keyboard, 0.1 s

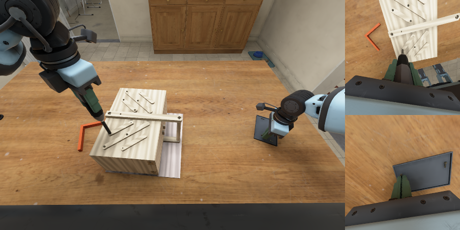R 411 553 326, 0 100 0, 43 0 90, 2. L -209 271 252, 0 100 -1, 85 0 -52, 29. Base. Camera 581, 0 78 62, 100 0 0

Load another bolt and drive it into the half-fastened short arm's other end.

R> x2 L> r6 x29
